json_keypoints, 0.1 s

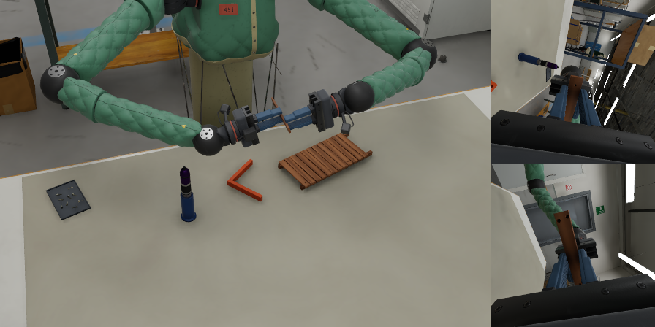R 768 -73 337, 1 98 21, 0 -21 98, 20. L 811 -54 341, 0 -98 -22, 0 -22 98, 20. Base. Camera 1988 -552 1357, -70 22 -68, 29 96 1
{"right": {"points": [767.2, -190.3, 312.5, 768.1, -68.7, 317.7, 768.2, -76.9, 356.6]}, "left": {"points": [811.0, 62.8, 366.9, 810.6, -58.7, 360.6, 810.7, -50.0, 321.4]}, "base": [0.0, 0.0, 0.000]}

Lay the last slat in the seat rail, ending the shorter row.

{"right": {"points": [766.7, -190.0, 312.7, 767.6, -66.8, 310.3, 767.6, -78.4, 364.8]}, "left": {"points": [810.9, 62.6, 366.5, 810.3, -58.5, 358.2, 810.4, -50.6, 322.9]}, "base": [0.0, -0.1, 0.000]}
